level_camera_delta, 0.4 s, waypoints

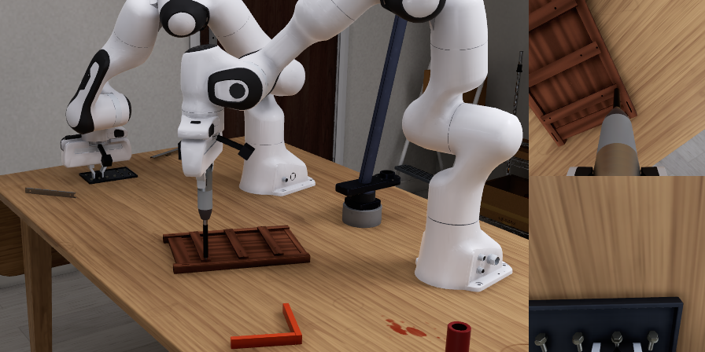R -475 758 2345, 0 100 0, -88 0 -47, 2. L -119 562 1716, 2 100 0, -19 1 -98, 32. Camera 774, 0 31 95, 100 -2 0

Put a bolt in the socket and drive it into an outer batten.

R500501500500500500498 L499496500500500501468
